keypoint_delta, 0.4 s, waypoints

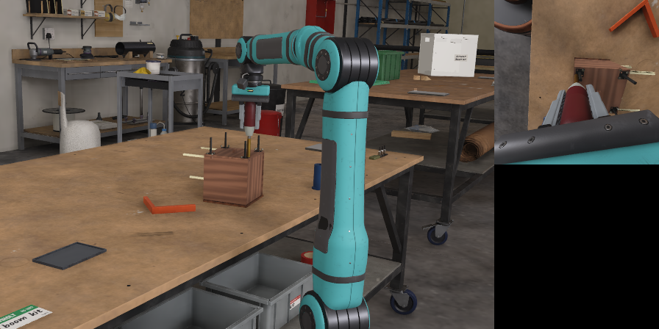R 18 299 1961, 0 100 1, -100 0 9, 35. Base. Camera 555, 1 21 98, 100 -3 0

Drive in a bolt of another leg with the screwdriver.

R504499515463499489532499482 B500500500
